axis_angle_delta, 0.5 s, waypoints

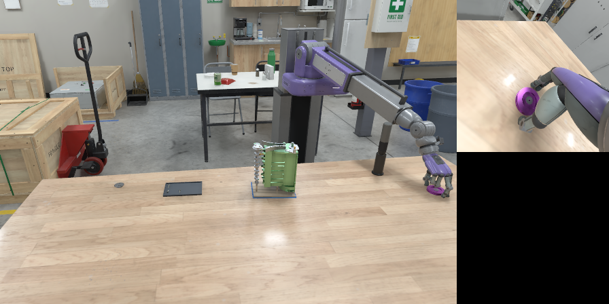R 853 239 14, -1 0 -100, 99 16 -1, 70, tips 15 5 122, 23 90 123, 6 90 123, -9 32 78, -18 32 70. Base. Camera 1814 -654 659, -90 9 -42, 11 99 -1

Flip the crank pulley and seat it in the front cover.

position: 0.0 0.0 -0.3; gripper: 5.0; thumb: 0.0 0.5 0.0; index: 0.0 -1.1 0.0; middle: 0.0 -0.5 0.0; ring: 0.0 0.0 -0.1; little: 0.0 0.0 0.1
